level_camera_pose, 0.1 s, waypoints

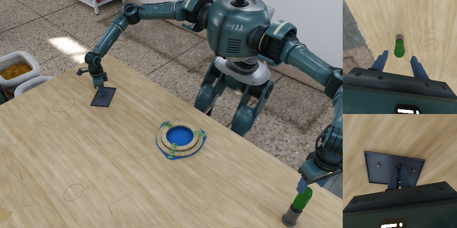R -397 978 1128, 0 100 0, -22 0 98, 7. L 386 756 430, 0 100 0, -95 0 -32, 62. Base. Camera 1759, -2 72 70, 100 3 0
R401745532500600500478500598007 L597689358500600500405500468062 B500500500

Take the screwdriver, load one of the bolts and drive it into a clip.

R401746532500600500477500597009 L596689358
